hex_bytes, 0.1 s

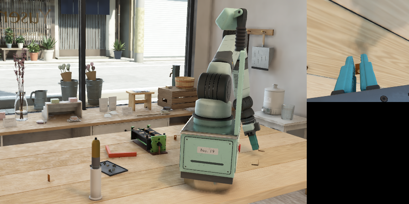R 518 577 1849, 32 94 -13, 38 0 93, 13. Camera 623, 1 20 98, 100 -3 0

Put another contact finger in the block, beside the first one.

8698457157EE8027D1E17
